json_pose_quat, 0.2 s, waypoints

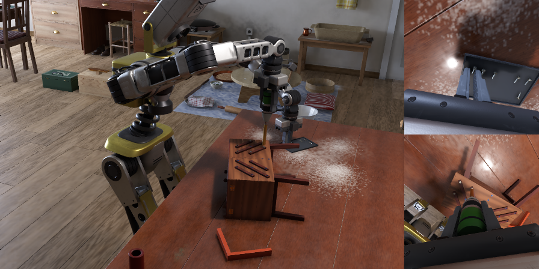R 431 73 309, 0 0 -100, 94 -35 0, 37. L 392 428 15, 0 0 -100, 50 87 0, 9. Base. Camera 987 -1352 885, -45 79 -41, 86 50 2
{"right": {"position": [0.431, 0.073, 0.309], "rotation": [0.000, -0.822, -0.569, 0.002], "gripper": 0.037}, "left": {"position": [0.392, 0.428, 0.015], "rotation": [0.001, -0.260, -0.966, 0.001], "gripper": 0.009}, "base": [0.000, 0.000, 0.000]}

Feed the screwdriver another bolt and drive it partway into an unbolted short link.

{"right": {"position": [0.430, 0.073, 0.310], "rotation": [0.002, -0.824, -0.567, 0.003], "gripper": 0.000}, "left": {"position": [0.391, 0.428, 0.016], "gripper": 0.000}, "base": [-0.001, 0.000, 0.000]}
